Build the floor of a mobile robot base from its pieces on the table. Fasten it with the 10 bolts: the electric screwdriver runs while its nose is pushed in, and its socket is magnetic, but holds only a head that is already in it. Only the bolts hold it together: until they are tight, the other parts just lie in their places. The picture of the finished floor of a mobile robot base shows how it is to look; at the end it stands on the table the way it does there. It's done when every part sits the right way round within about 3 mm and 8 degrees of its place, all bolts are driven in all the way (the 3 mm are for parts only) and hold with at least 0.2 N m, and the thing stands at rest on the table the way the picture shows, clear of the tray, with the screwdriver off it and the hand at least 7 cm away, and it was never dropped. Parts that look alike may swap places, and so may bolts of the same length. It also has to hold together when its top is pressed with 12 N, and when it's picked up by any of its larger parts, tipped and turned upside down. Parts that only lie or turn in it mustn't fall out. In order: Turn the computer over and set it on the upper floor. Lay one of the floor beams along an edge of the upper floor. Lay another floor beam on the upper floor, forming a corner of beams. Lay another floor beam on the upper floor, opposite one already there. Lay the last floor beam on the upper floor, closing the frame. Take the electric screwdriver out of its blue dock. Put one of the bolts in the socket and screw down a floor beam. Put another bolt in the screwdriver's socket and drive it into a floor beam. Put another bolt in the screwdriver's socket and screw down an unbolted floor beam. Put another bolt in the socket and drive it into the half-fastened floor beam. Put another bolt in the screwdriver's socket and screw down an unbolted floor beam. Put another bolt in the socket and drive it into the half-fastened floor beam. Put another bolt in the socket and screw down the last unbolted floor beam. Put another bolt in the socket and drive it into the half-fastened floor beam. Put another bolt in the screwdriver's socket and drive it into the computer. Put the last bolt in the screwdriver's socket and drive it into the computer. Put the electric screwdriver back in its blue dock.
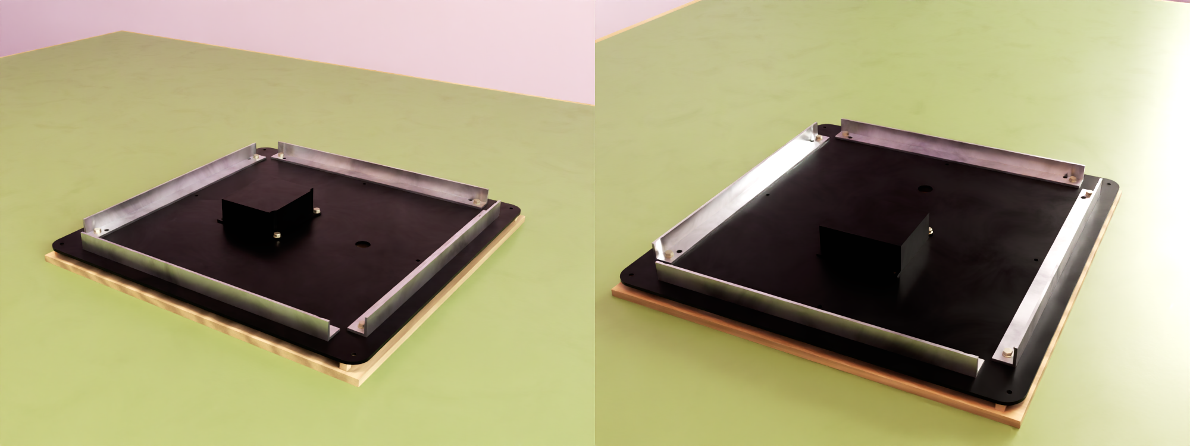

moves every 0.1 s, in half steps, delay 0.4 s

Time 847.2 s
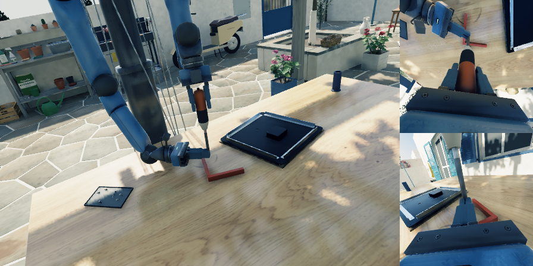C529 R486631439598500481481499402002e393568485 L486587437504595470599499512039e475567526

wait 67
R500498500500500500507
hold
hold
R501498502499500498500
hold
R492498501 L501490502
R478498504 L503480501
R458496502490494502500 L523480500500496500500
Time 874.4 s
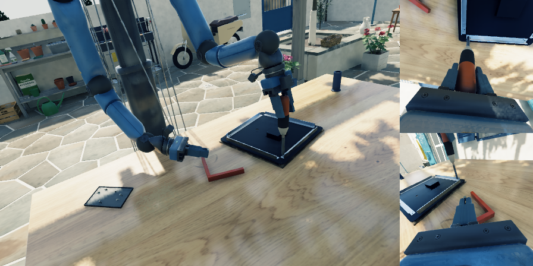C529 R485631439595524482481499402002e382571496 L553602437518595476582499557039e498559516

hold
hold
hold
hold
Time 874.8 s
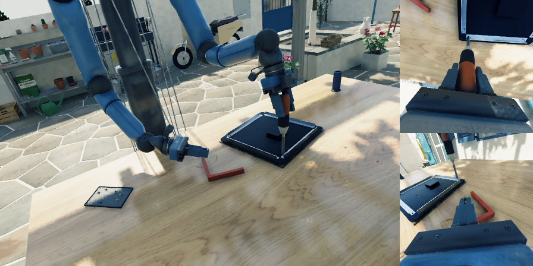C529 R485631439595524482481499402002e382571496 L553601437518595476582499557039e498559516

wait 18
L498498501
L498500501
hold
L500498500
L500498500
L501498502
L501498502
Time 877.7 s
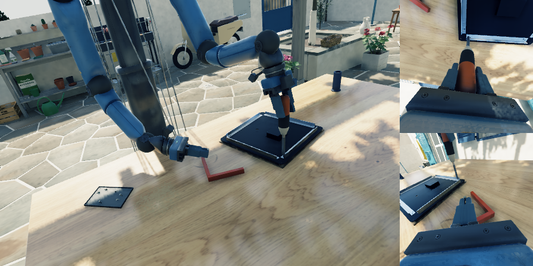C529 R485631439595524482481499402002e382571496 L553602437518595476582499557039e498559516

L497496497
L499496496
L501498497
L503498501
L503498503
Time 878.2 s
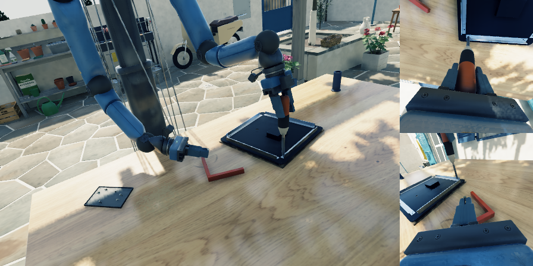C529 R485631439595523482481499402002e382571496 L553602437518595476582499557039e497559516

L501498504
hold
L497498503
L496500501
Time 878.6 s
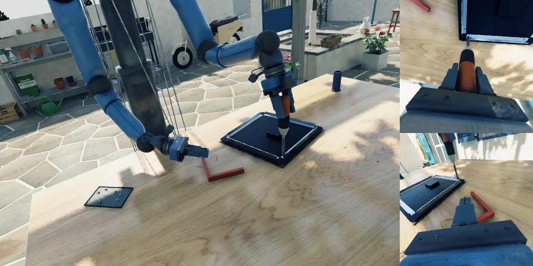C529 R485631439595523482481499402002e382571496 L553602437518595476582499557039e498559516

L497500499
hold
L498498501
hold
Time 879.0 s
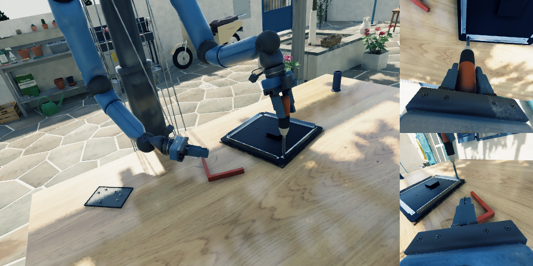C529 R485631439595523482481499402002e382571496 L553602437518595475582499557039e497559516

hold
hold
hold
hold
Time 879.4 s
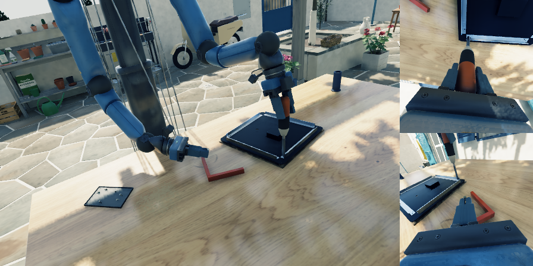C529 R485631439595524482481499402002e382571496 L553603437518595476582499557039e497559516

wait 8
L500500500
L500502500
L498504501
L498506501
L498508501
hold
L499508503
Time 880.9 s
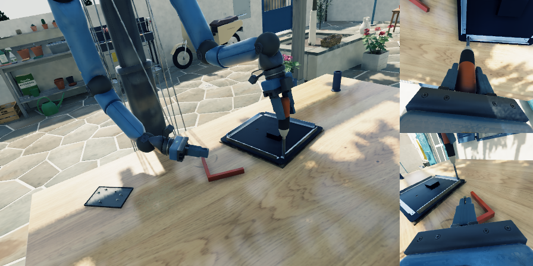C529 R485631439595523482481499402002e382571496 L553603437518595476582499557039e497559516

hold
hold
L498506501
hold
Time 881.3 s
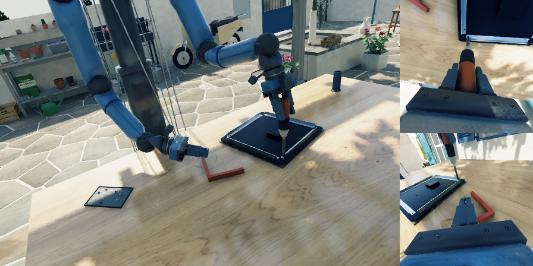C529 R485631439595523482481499402002e382571496 L553604437519595475582499557039e497559516

L498508501
hold
L499508503
hold
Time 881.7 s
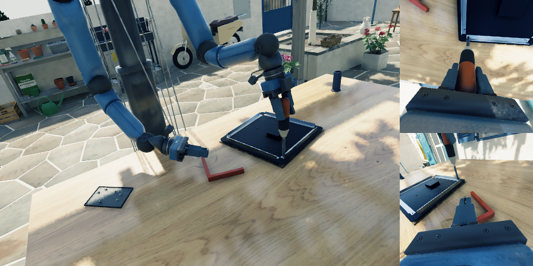C529 R485631439595523482481499402002e382571496 L553604437519595475582499557039e497559516

L499508503
L500510500
hold
hold
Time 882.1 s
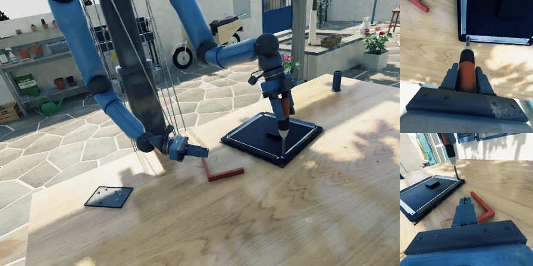C529 R485631439595523482481499402002e382571496 L553604437519595475582499557039e497559516

L499510503
hold
hold
hold
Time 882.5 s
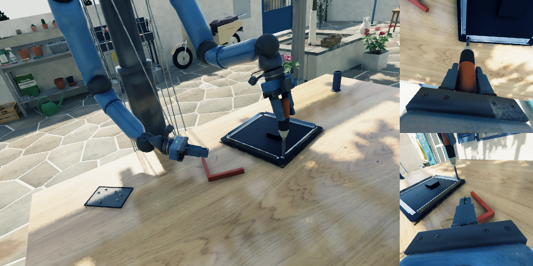C529 R485631439595523482481499402002e382571496 L553604437519595475582499557039e497559516

L498508501
hold
hold
hold
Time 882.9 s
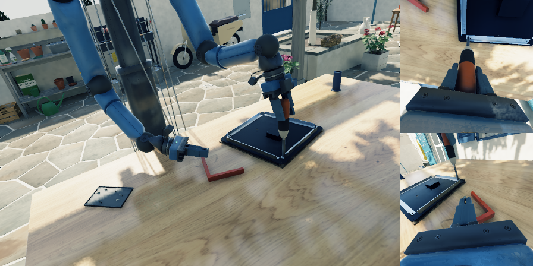C529 R485631439595523482481499402002e382571496 L553604437519595475582499557039e497559516

hold
hold
hold
hold
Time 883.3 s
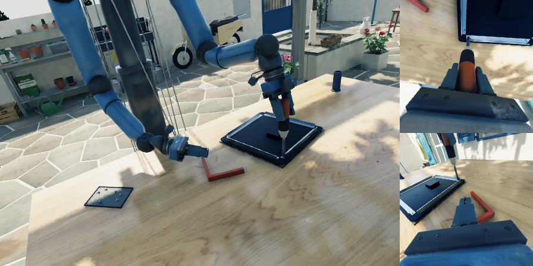C529 R485631439595523482481499402002e382571496 L553605437519595475582499557039e497559516

hold
hold
hold
L498506501501500502500
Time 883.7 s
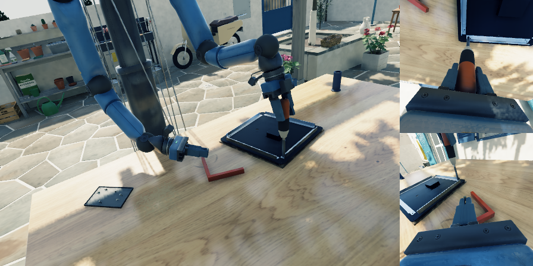C529 R485631439595523482481499402002e382571496 L553605437519595475582499557039e497559516

hold
hold
hold
hold
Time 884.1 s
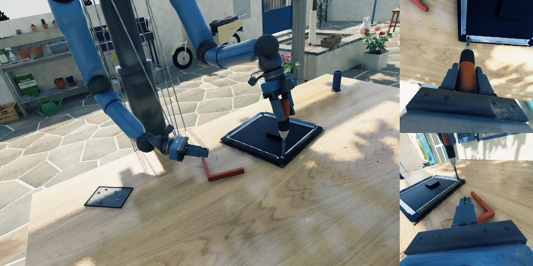C529 R485631439595523482481499402002e382571496 L553605437519595475582499558039e497559516

hold
L499504503
L499500503
L498496501
L498494501
hold
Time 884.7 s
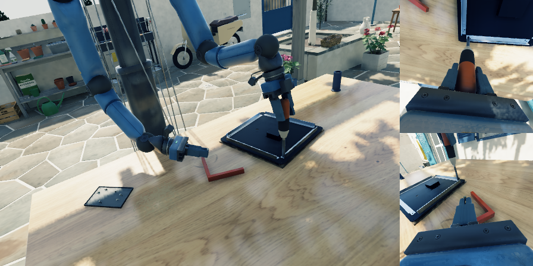C529 R485631439595523482481499402002e382571496 L553605437519595475582499558039e497559516

hold
L496496501
L496500501
L499504503
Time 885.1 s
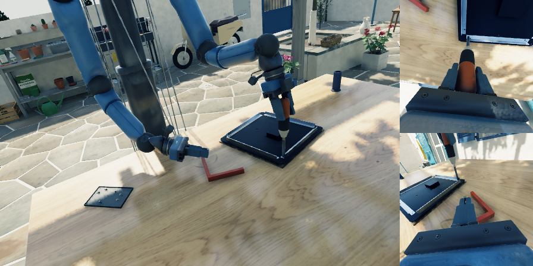C529 R485631439595524482481499402002e382571496 L553604437519595475582499558039e497559516

L499508503
L501510502
hold
hold
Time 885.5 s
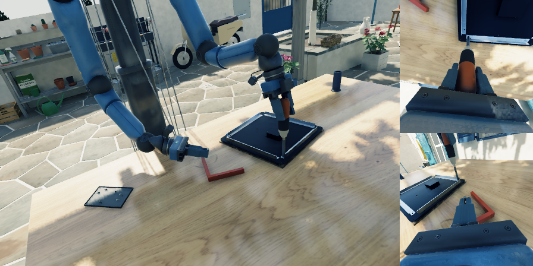C529 R485631439595523482481499402002e382571496 L553604437519595475582499558039e497559516

hold
hold
hold
hold
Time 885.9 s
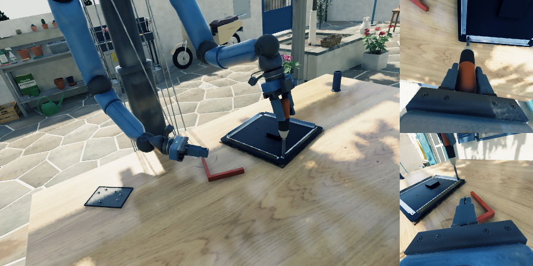C529 R485631439595523482481499402002e382571496 L553605437519595475582499558039e497559516

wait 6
L499502503
L499492503
L499482503
L498468501
L485452501501504502500
L467448501500508500500
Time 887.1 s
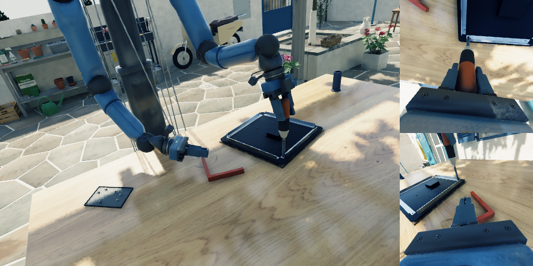C529 R485631439595523482481499402002e382571496 L553604437519595475582499558039e497559517

L442454500500514500500
L423464498500520500500
L413468500500524500500
L409470501500526500500
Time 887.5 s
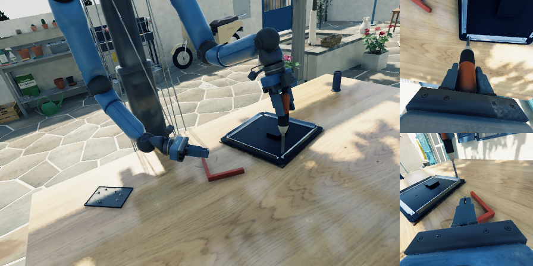C529 R485631439595524482481499402002e382571496 L552599437517595475583500556039e497559516

L406470500500526500500
L406470500500524500500
L404468501500526500500
L403468503500526500500
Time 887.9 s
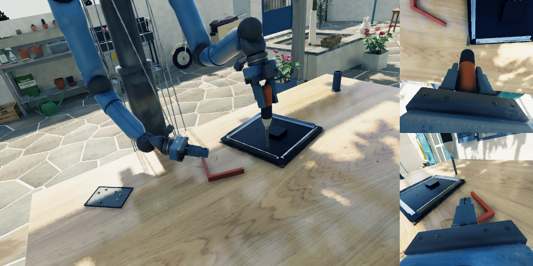C529 R485631439595523482481499402002e382571496 L537590437514595473590499544039e492562518

L401474502500522500500
L399482503500520500500
L407490502500514500500
L422498501
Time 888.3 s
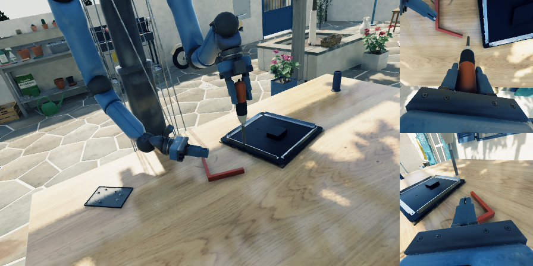C529 R485631439595523482481499402002e382571496 L516584437509595471597499526039e485564520

L443504501
L464504500
L482500498
hold
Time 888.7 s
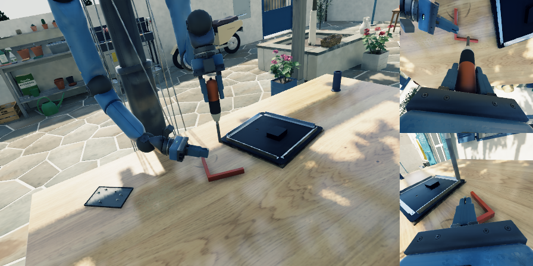C529 R485631439595523482481499402002e382571496 L493580437505595470599498512039e477565522

hold
hold
hold
hold
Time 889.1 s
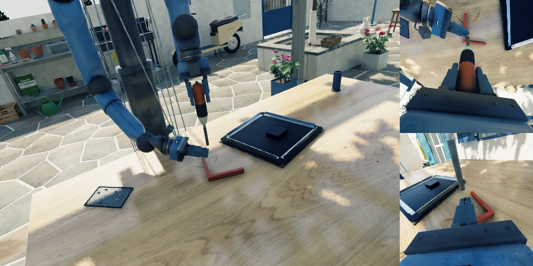C529 R485631439595523482481499402002e382571496 L486581437505595470599498512039e475566523

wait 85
L498498501
L496502501
L496506499
L496508499
L498510501
L501506502
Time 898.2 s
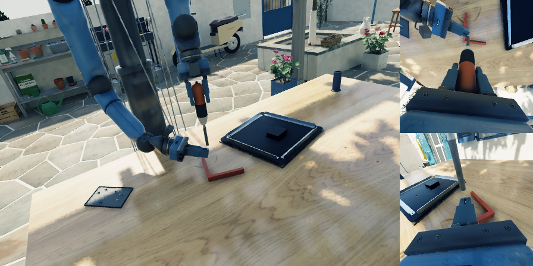C529 R485631439595523482481499402002e382571496 L485582436505595470599499512039e475566523

L501500502
hold
hold
hold
